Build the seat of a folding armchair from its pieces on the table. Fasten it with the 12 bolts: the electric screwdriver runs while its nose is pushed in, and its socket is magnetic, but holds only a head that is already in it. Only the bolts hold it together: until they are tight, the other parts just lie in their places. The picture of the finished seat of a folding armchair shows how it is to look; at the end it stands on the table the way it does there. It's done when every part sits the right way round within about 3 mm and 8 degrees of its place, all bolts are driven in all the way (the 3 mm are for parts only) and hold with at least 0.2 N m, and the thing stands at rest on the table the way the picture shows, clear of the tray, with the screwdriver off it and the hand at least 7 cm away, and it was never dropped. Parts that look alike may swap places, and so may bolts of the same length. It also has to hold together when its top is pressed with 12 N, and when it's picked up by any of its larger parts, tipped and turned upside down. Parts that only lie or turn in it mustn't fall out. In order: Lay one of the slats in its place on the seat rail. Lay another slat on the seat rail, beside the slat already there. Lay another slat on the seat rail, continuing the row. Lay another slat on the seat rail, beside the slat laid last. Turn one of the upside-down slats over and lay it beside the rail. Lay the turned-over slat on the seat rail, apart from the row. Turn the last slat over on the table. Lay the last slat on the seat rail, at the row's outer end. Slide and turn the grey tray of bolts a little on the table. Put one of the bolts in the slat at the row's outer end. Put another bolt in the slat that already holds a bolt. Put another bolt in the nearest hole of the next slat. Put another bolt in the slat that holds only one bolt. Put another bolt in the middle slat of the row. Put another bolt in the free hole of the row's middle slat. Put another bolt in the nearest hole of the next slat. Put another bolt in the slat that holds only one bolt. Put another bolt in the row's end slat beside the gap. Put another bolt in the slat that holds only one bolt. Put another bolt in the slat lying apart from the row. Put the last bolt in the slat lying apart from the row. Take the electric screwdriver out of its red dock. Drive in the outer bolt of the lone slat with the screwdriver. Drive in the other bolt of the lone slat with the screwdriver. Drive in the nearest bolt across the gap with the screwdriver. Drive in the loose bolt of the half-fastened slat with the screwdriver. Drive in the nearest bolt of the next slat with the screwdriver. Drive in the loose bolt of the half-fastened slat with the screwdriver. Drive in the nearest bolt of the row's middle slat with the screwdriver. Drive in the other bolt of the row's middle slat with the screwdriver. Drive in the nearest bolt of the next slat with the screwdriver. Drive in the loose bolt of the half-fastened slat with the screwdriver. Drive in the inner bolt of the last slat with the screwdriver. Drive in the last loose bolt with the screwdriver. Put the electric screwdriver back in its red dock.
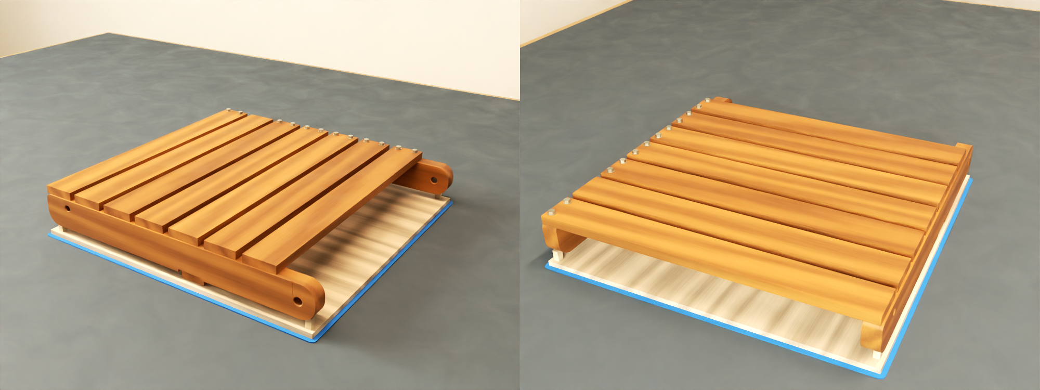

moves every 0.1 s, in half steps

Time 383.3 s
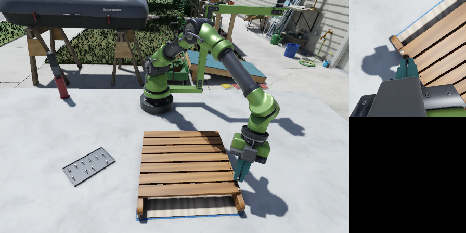C537 R551621338488596475407498536006e518535412

R500506500501500493500
R498508501502500495500
hold
R500504500
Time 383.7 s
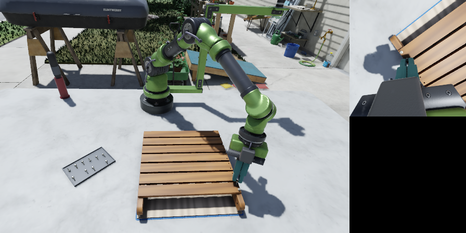C537 R551622338491597476407500536006e517535412

hold
R500504500
hold
hold
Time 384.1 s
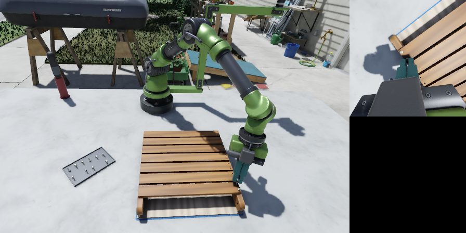C537 R551623338491597476407500536006e517535411

hold
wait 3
R500502500
R500506500
R500508500500500500514
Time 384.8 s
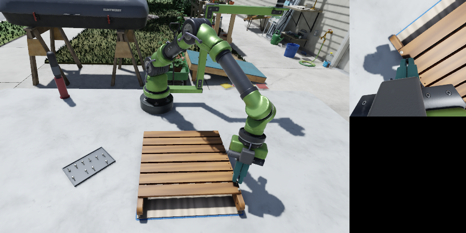C537 R551623338491597476407500536006e517536411

R498506501500500500505
hold
hold
hold
